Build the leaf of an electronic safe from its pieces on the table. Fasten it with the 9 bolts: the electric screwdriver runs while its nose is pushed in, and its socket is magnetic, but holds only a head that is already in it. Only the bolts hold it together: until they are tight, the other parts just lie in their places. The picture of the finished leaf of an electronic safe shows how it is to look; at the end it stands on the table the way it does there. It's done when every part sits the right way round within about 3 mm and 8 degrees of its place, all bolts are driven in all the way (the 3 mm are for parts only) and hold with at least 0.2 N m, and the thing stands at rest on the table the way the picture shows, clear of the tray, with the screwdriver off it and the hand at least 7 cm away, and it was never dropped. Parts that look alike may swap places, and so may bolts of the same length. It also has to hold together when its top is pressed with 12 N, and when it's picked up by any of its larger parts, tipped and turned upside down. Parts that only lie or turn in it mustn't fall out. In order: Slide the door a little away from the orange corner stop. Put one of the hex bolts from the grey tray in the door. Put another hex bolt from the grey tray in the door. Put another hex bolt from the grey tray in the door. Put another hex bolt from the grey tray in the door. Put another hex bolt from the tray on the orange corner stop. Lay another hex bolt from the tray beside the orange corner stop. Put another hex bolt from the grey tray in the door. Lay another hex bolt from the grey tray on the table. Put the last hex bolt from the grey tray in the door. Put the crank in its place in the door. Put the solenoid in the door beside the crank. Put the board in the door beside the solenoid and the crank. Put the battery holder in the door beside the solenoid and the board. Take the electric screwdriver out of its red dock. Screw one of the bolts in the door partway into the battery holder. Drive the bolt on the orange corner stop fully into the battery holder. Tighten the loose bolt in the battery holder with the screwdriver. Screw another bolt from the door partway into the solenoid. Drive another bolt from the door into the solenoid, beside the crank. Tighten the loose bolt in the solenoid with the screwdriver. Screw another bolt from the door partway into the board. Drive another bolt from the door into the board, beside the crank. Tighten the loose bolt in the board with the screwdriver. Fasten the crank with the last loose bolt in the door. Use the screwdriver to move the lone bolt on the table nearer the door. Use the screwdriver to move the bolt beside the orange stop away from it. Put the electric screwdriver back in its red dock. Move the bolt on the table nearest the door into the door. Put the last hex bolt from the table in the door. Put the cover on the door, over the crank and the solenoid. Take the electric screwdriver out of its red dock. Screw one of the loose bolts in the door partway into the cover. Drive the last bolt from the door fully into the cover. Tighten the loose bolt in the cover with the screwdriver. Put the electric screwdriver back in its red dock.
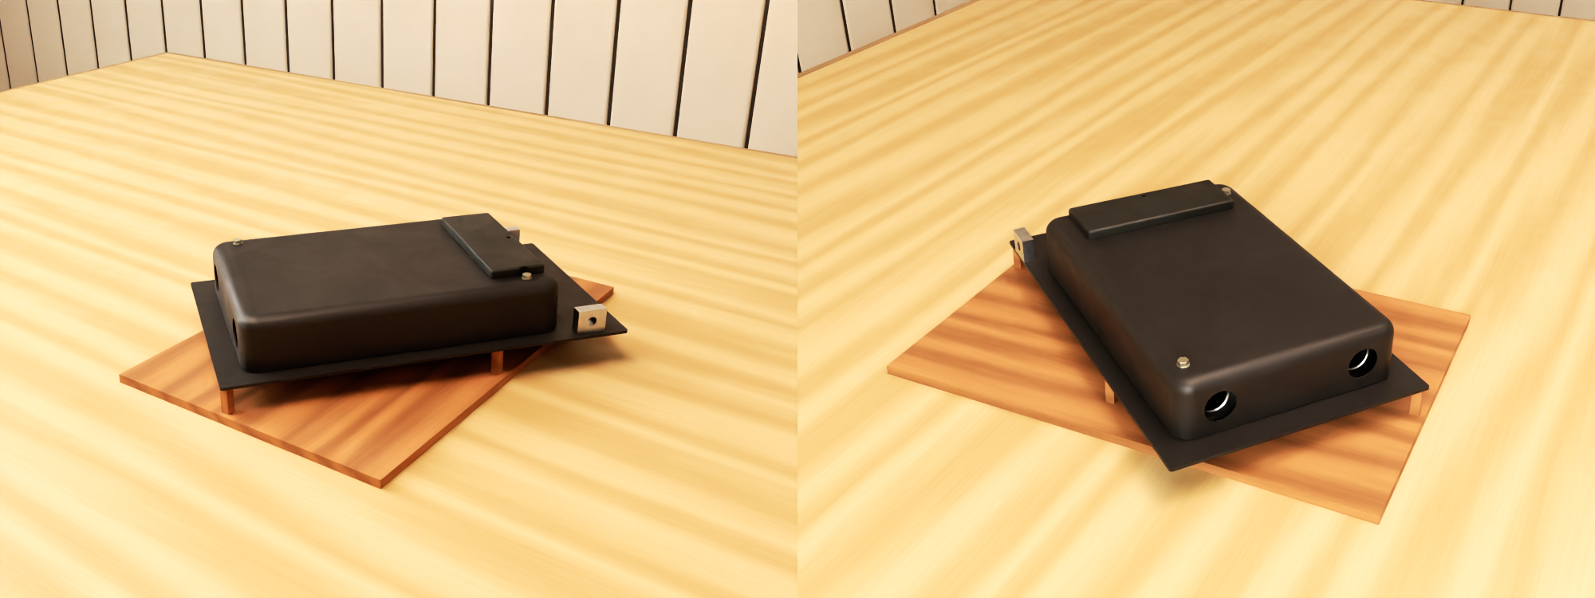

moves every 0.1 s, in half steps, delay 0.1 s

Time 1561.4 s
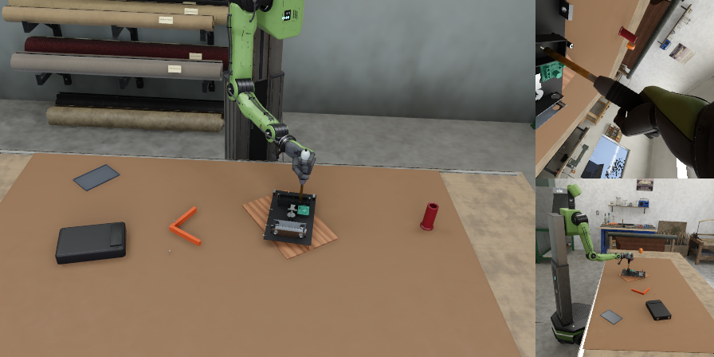C537 R538749584490511401599503490000t535563603i520537568m506537567r491534562e480727694

R501498504
hold
R500500502
R500500498i501507489
R502500498
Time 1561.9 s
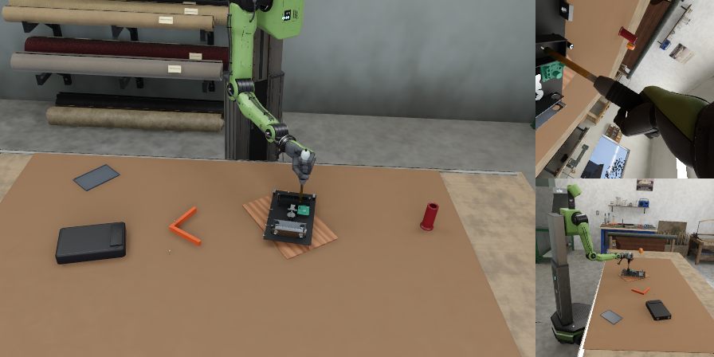C537 R539749585490511401599503490000t535563603i520537568m506537567r491534562e480727695

hold
R501500504
hold
R500498502
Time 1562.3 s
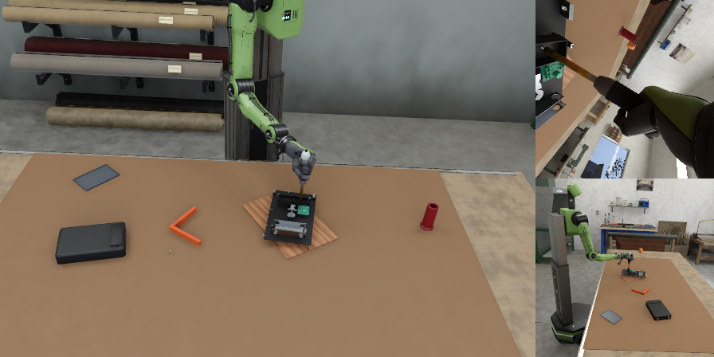C537 R539749584490511401599503490000t535563603i520537568m506537567r491534562e480727694

hold
Rm499508490r498509492
hold
R500500502
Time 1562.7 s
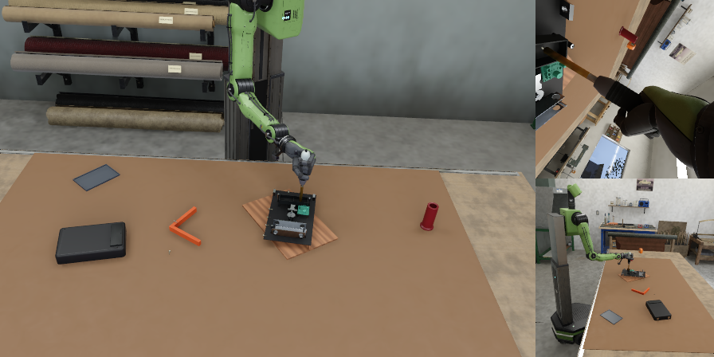C537 R539749584490511401599503490000t535563603i520537568m505537567r490534561e480727694

hold
Ri501508490r500510493
R500502500m501508490
R498502500
R498504500
R498506500
